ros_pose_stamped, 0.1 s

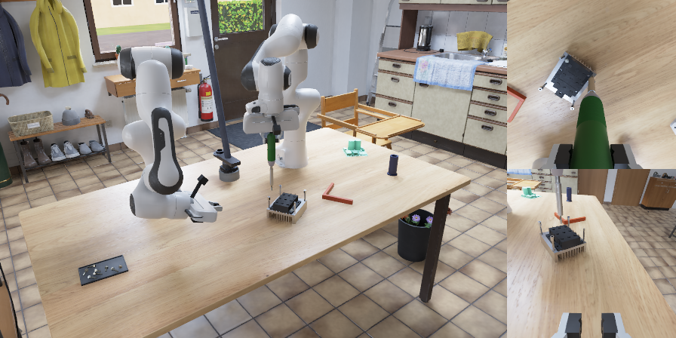R 479 -326 169, 16 95 -28, 99 -14 9, 16. L 439 -63 338, 1 -2 -100, -42 -91 1, 30. Camera 1548 -870 845, -76 50 -41, 56 83 -3
right_pose: {position: {x: 0.4788, y: -0.3260, z: 0.1686}, orientation: {x: -0.586, y: -0.545, z: -0.477, w: 0.363}}
right_gripper: {position: 0.0159}
left_pose: {position: {x: 0.4386, y: -0.0629, z: 0.3385}, orientation: {x: 0.977, y: -0.213, z: 0.008, w: 0.006}}
left_gripper: {position: 0.0303}

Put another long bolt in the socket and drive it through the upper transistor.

right_pose: {position: {x: 0.4679, y: -0.3800, z: 0.1725}, orientation: {x: -0.584, y: -0.581, z: -0.460, w: 0.332}}
right_gripper: {position: 0.0120}
left_pose: {position: {x: 0.4240, y: -0.0491, z: 0.3094}, orientation: {x: 0.977, y: -0.213, z: 0.005, w: 0.002}}
left_gripper: {position: 0.0002}
